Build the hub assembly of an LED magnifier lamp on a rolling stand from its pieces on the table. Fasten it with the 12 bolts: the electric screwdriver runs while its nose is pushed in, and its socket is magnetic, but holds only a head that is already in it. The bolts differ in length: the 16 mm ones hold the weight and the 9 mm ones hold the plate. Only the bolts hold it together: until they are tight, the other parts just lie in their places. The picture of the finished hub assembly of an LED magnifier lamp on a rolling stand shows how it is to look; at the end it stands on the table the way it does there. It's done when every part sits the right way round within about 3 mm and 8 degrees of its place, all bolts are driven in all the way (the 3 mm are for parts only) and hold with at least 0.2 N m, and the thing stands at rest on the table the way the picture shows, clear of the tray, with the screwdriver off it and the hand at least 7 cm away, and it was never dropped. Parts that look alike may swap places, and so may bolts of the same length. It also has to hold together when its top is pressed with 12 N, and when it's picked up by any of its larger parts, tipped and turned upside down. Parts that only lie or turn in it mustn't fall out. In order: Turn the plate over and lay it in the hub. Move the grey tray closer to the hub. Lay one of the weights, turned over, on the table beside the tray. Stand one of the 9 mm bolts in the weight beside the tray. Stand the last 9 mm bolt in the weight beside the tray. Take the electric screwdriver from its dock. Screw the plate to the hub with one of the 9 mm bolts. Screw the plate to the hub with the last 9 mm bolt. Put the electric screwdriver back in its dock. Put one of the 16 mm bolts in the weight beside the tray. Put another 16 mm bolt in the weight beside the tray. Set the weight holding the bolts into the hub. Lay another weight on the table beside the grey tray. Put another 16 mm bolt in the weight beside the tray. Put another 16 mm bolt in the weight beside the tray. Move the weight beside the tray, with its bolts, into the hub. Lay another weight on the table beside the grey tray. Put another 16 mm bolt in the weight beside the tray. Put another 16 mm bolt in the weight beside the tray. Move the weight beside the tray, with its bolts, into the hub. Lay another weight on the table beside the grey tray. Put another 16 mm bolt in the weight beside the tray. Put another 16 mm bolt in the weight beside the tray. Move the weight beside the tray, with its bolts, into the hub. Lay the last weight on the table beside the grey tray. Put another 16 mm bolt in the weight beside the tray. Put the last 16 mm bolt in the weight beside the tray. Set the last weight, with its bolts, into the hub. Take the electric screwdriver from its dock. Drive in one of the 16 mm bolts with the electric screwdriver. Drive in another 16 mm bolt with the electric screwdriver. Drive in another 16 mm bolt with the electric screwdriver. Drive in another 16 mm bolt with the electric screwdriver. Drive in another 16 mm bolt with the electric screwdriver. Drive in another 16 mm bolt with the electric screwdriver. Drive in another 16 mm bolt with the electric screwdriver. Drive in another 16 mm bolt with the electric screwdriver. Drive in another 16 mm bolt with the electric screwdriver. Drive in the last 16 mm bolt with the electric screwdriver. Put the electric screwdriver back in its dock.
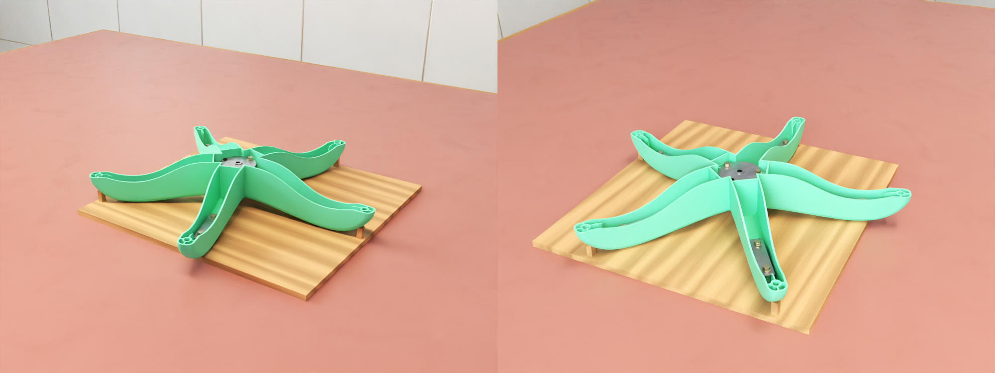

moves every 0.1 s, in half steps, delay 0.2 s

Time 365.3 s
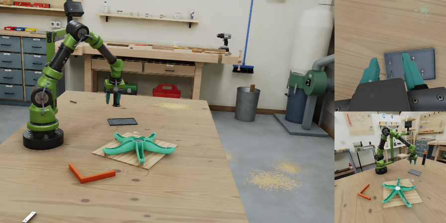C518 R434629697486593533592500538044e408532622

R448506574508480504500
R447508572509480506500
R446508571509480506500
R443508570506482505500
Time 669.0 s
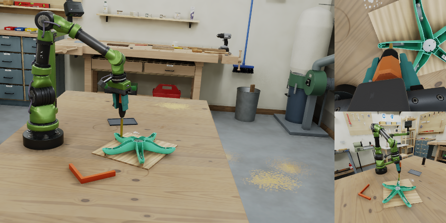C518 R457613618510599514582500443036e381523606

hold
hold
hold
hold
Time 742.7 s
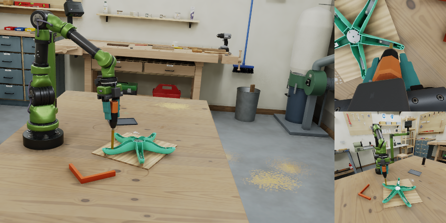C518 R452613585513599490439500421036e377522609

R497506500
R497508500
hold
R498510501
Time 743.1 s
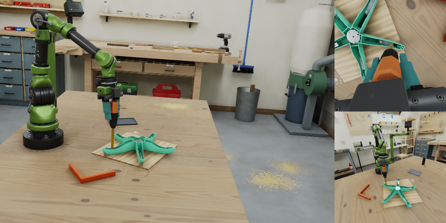C518 R452613585513599489439500420036e377522609

hold
hold
hold
hold
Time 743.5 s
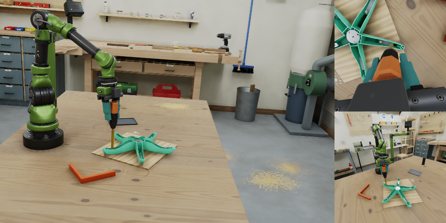C518 R452613585513599489439500421036e377522609

hold
hold
hold
hold
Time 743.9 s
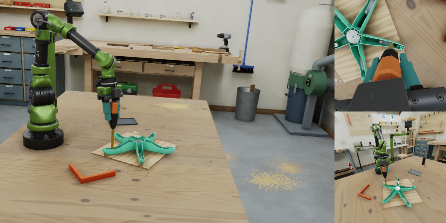C518 R452613585513599489439500421036e377522609

R497508500
hold
hold
hold
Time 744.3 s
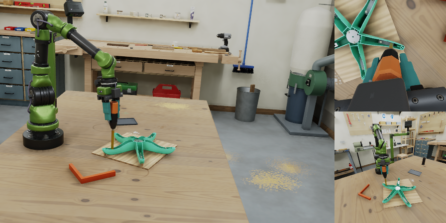C518 R452613585513599489439500420036e377522609

hold
R498508501
hold
hold
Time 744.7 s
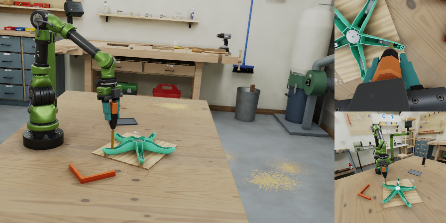C518 R452614585513599490439500421036e377522609

hold
hold
R498508501
hold
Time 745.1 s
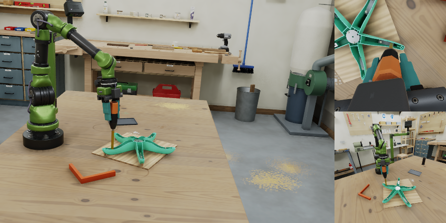C518 R452614585513599489439500421036e377522609

R497508500
hold
hold
R500508500
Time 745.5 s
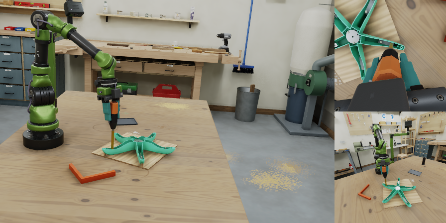C518 R452614585513599489439500420036e377522609

hold
hold
hold
R498508501
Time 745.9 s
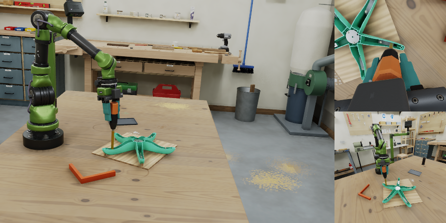C518 R452614585513599490439500421036e378522609

hold
hold
hold
hold
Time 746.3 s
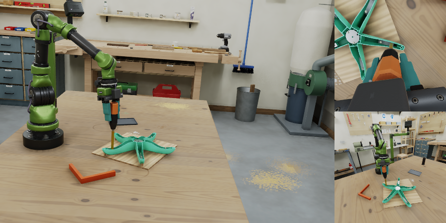C518 R452614585513599489439500421036e378522609

R497508500
hold
hold
R498508501
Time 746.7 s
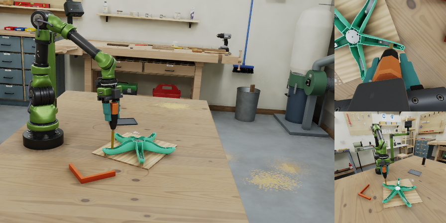C518 R452614585513599489439500420036e378522609

hold
hold
hold
hold
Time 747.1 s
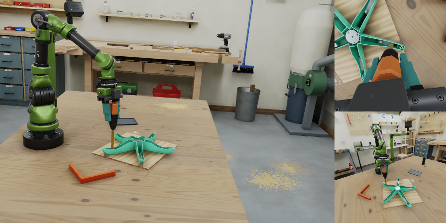C518 R452614585513599489439500420036e378522609

hold
hold
R498508501
hold
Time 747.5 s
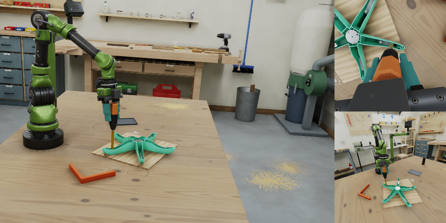C518 R452614585513599489439500420036e378522609

hold
hold
R500508500
hold
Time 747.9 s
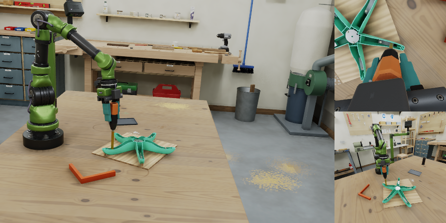C518 R452615585513599489440499420036e378522609

hold
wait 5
R497502500
R499496498
R499498498502496499500
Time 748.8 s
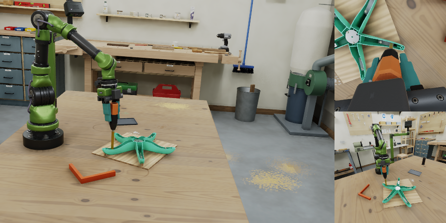C518 R452615585513599489439499420036e378522608

R499500498500492500500
R500498500500492500500
R500494500
R500488500
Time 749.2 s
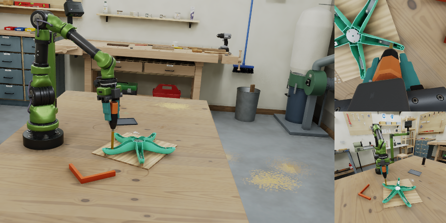C518 R452614584514599490442500418036e377522609

R500484500
R500488500
hold
hold
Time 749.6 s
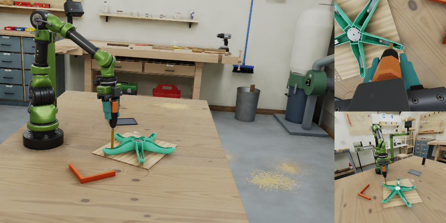C518 R452612584514599491443500418036e377522610

hold
hold
R500498500
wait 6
R500496500
R503492500
R507488502
R515486506
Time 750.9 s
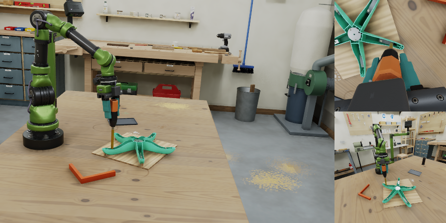C518 R452611584514599491443500418036e376522610

R524486509
R531486512500498500500
R530490513
R526496511
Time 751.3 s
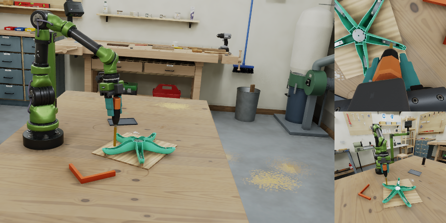C518 R455609586514599491443500418036e378522609

R518498507
hold
hold
hold
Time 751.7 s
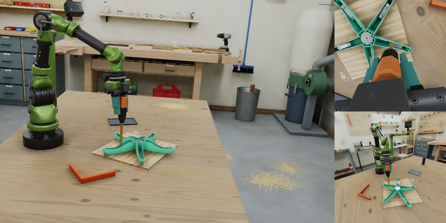C518 R461608588514599491444500417036e381523605

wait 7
R501500502
R498504501
R494510502
R494512502
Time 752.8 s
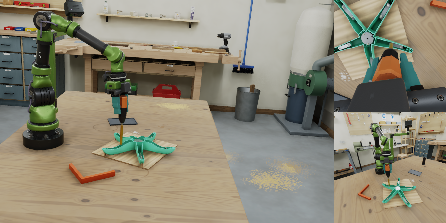C518 R461608588514599491444500417036e382523605

R495510504
R497508502
R500504503
R500504500
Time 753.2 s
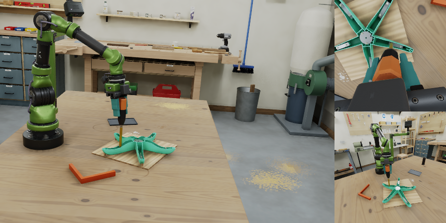C518 R460610588514599491444500417036e381523605

R500504500
R500504500
R500508500
R500510500
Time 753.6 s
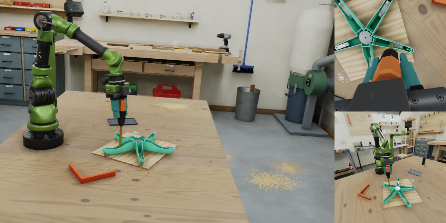C518 R460611589514599491444500417036e382523604

R498510501
R497510500
R497510500
hold
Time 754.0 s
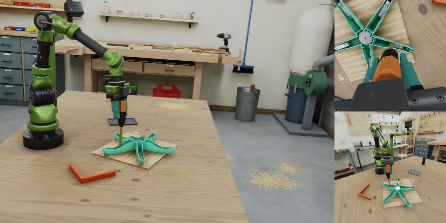C518 R460612589514599491444500417036e382523604

R498512501
R498512501
hold
R497512500
